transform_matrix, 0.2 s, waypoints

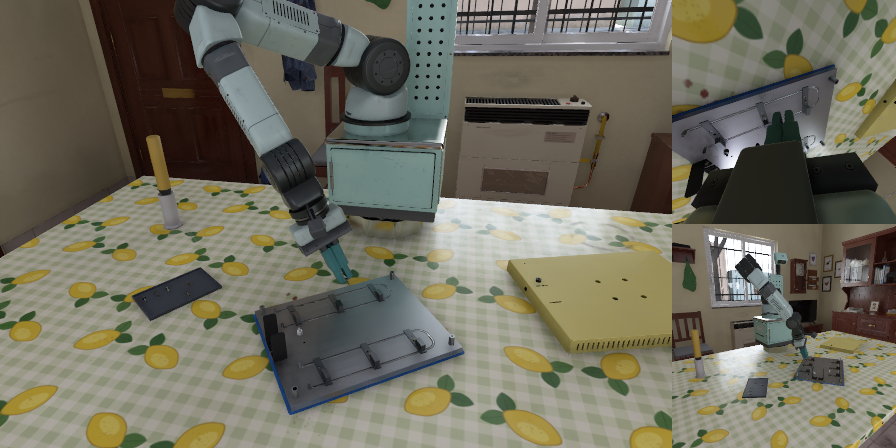R 347 -28 823, -2 39 -92, -60 73 32, 5. Camera 1001 154 1282, -85 -25 -46, -26 96 -4
matrix: -0.800 -0.600 -0.015 0.347 -0.557 0.733 0.391 -0.028 -0.224 0.322 -0.920 0.823; gripper: 0.005

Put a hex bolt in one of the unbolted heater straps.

matrix: -0.799 -0.602 0.018 0.384 -0.577 0.774 0.262 -0.068 -0.171 0.199 -0.965 0.821; gripper: 0.000
